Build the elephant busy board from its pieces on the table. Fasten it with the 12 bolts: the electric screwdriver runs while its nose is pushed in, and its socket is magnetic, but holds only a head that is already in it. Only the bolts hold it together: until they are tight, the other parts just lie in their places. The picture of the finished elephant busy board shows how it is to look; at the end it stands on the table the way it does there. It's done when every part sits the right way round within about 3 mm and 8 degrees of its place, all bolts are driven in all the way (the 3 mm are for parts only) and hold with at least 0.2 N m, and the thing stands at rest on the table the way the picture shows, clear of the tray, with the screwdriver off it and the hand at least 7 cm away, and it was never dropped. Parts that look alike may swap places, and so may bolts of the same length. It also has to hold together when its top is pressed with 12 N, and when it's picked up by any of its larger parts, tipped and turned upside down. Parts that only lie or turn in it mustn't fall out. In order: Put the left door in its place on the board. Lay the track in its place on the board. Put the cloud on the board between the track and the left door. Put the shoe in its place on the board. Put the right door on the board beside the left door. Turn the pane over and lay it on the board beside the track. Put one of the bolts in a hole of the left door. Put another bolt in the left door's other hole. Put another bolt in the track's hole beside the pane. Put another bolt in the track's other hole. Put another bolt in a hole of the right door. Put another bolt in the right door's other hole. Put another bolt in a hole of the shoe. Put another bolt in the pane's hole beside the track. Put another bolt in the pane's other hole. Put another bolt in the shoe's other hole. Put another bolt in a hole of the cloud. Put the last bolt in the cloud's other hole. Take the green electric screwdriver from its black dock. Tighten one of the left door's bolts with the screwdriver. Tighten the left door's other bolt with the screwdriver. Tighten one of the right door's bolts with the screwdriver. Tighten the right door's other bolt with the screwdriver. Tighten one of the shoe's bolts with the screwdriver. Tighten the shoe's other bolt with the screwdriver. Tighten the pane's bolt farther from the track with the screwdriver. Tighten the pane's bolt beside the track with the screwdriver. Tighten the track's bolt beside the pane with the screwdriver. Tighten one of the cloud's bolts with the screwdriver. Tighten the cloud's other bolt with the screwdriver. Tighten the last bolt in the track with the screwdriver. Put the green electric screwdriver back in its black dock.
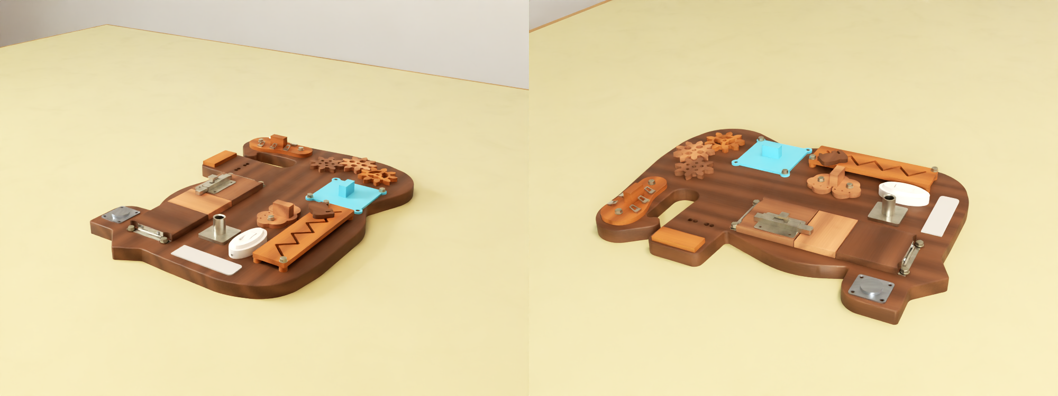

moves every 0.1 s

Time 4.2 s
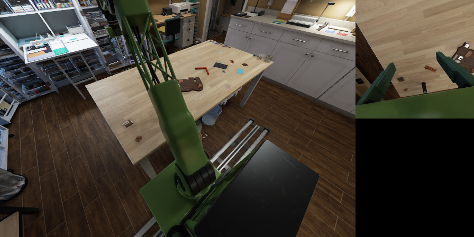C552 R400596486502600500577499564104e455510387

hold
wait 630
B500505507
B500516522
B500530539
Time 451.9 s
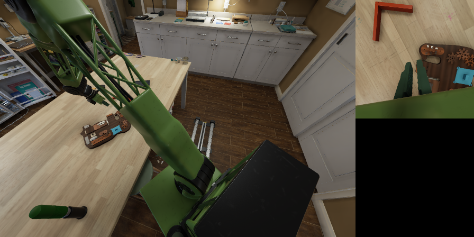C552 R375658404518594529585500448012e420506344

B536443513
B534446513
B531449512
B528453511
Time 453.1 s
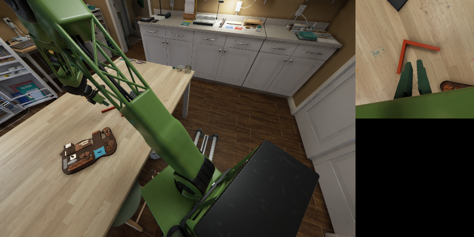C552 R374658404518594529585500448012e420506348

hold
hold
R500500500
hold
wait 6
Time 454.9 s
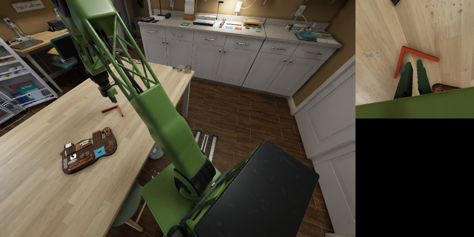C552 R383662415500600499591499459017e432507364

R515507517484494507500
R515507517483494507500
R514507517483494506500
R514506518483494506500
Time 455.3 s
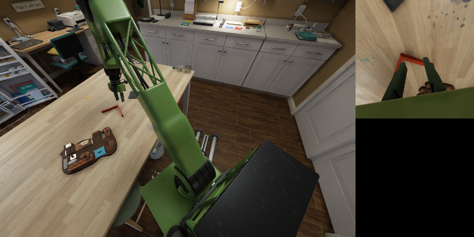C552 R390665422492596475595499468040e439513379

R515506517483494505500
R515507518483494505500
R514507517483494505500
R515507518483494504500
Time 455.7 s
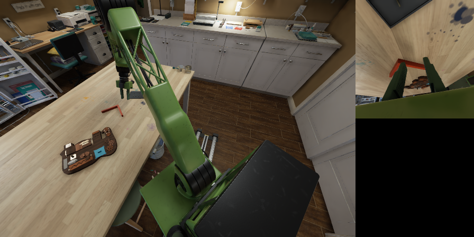C552 R395667429489588454597500475040e443524395

R516507518482494503500
R516506517482494503500
R516506518483494503500
R516506518483494502500
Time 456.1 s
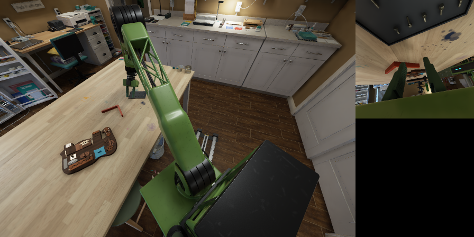C552 R403670438490571430599500485040e446539410

R516507518482494502500
R516507518482494501500
R516506518482494501500
R515505517483494500500
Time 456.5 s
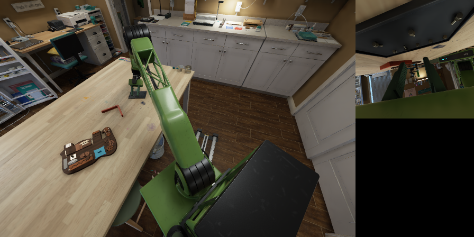C552 R410672446495550414600500494040e448558423

R514504515485495500500
R510503511489496500500
R507503507492497500500
hold
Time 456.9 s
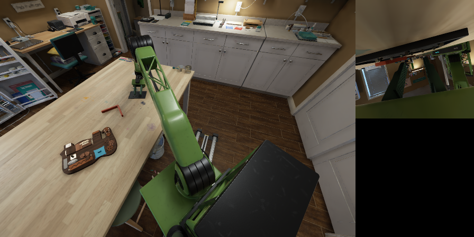C552 R414673451500537407600500499040e449572430

hold
hold
hold
hold
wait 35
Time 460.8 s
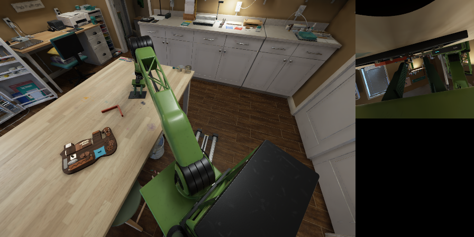C552 R414673450500537407600499500040e449573431

R500500500500499500472
R500503500500498500500
R500506500500498499500
R500508500
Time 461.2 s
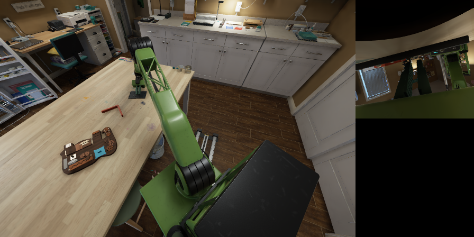C552 R414675451502537407600499502013e448574431

R500508499500499500500
R500507499
R500505500
hold
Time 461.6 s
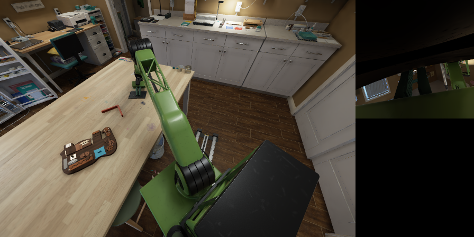C552 R414677450503537407600499502012e447576431

hold
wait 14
R500500500500500500488
hold
hold
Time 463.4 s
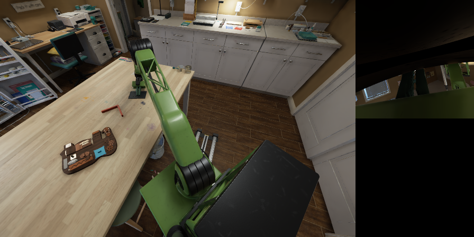C552 R414677450503537407600499502007e447576431

hold
hold
hold
hold
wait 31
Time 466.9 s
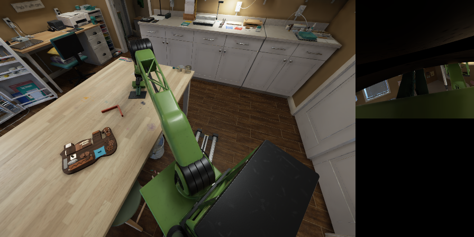C552 R414677450503537407600499502006e447576431

R500491500
R499479500
R495474496503502500500
R490479490506505500500
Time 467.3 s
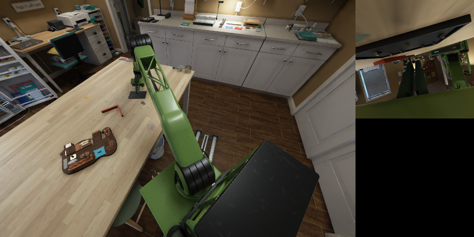C552 R413670449501539408600499500006e448570429

R485486485510509500500
R481494482513511499500
R478498480514511498500
R478500480514511498500
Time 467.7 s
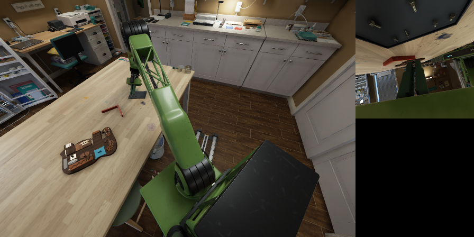C552 R404667441489555417599498485006e448553420

R479500481514512498500
R479500481515512497500
R479500481515512496500
R480499481514511496500
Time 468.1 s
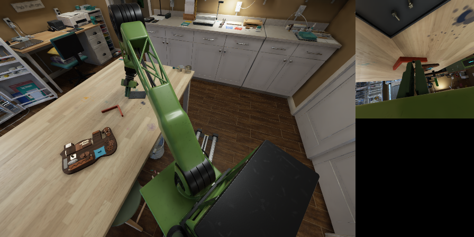C552 R395667433479572433595498468006e446538409

R480499481513511496500
R480500481513511495500
R480499481513512494500
R480499481513512493500
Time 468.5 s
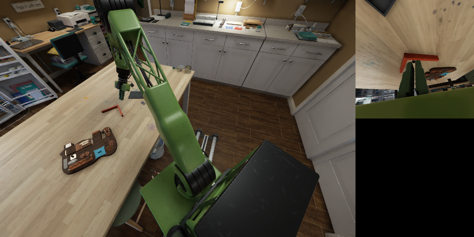C552 R386667424475584452588498452006e442526396

R481499481513511493500
R481499481513511493500
R481498481512511492500
R481499481511511491500
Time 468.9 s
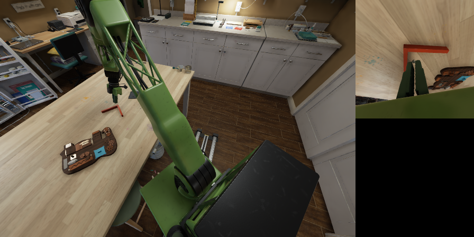C552 R378667416479594472578499438006e436517382

R481499481511512491500
R481499481511512491500
R481498480510511490500
R481499481510511490500
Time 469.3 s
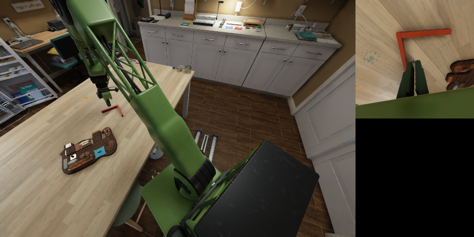C552 R369666408489599489566499425006e428513368

R482499481509511490500
R483498481508511489500
R483498481508510489500
R484499481507510489500
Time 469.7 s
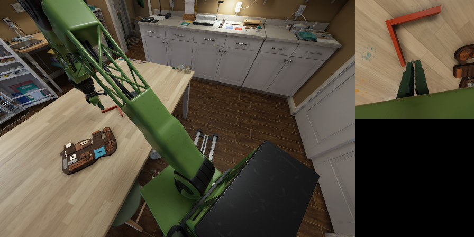C552 R362666399504600502554499416006e418513357

R487499484506509491500
R491499489505507493500
R495499494503504496500
R497500498
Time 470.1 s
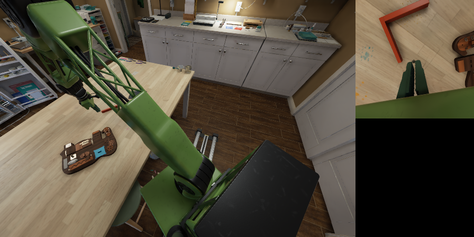C552 R358666395513599507546500411006e412515351

hold
hold
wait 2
B497506502
B491516505
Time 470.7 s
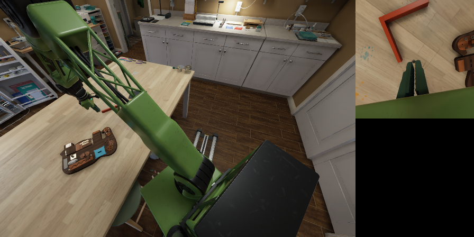C552 R358666395513599507546500411006e411515350

B484529510
B479540514
B475548516
B472553517
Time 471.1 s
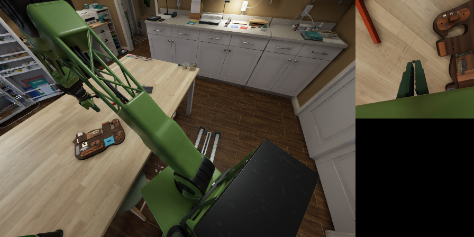C552 R358666395513599507546500411006e412515351

B472556518
B474555518
B477550516
B481541513
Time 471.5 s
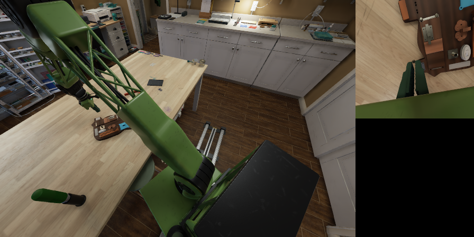C552 R358665395513599507546500411006e412515351

B487531510
B493519507
hold
hold
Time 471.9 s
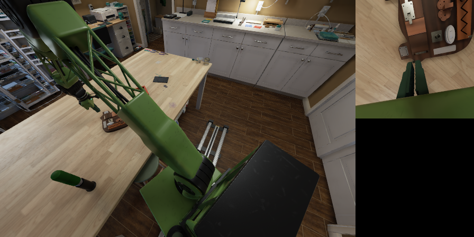C552 R358666395513599507546500411006e412515351

hold
hold
hold
hold
hold
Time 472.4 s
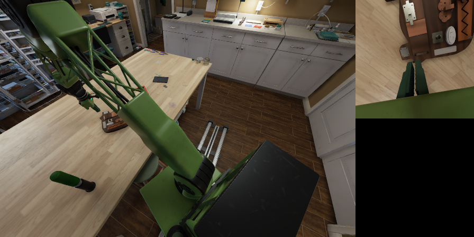C552 R358666395513599507546500411006e412515351

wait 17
R500501500
R500510500
R500521499
R500526499
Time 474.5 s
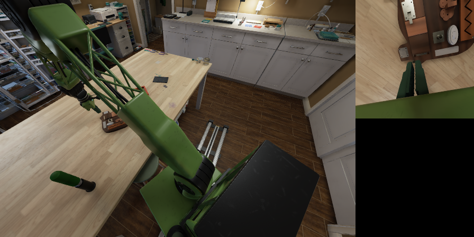C552 R358670395513599507546500411006e410517352

R500523499
R500515499
R500509499
R500504500
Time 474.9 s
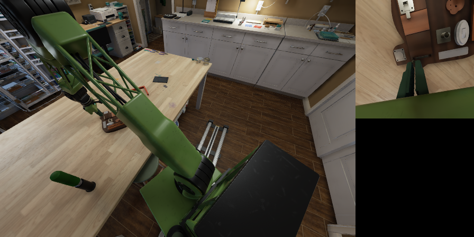C552 R358677395513599507546500411006e406521354

R500503500
hold
hold
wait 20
R500501501
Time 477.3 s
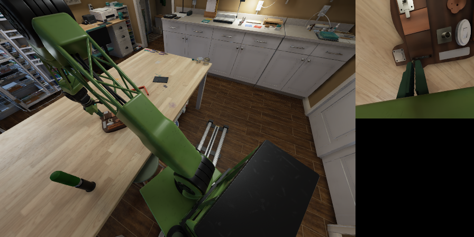C552 R358678395513599507546500411006e406522354

hold
R500502500
hold
R500501500
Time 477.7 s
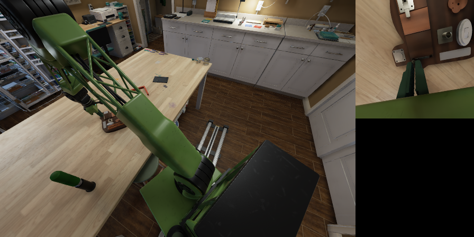C552 R358678395513599507546500411006e406522355

R500501500
R500502500
R500502500
R500502500
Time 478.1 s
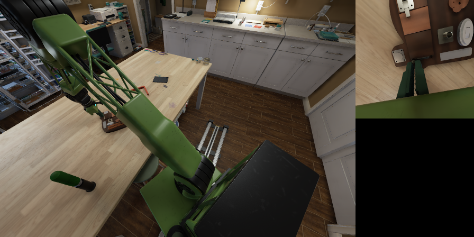C552 R358679395513599507546500411006e406522355

R500502500
R500502500
R500502500
R500502500
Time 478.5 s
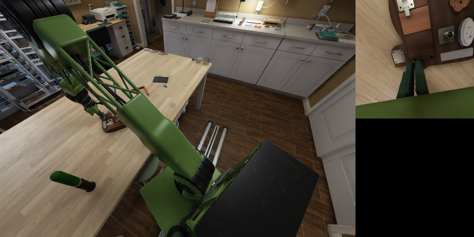C552 R358680395513599507546500411006e405523355

hold
R500501500
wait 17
R500501500500500500514
R500501500500500500506
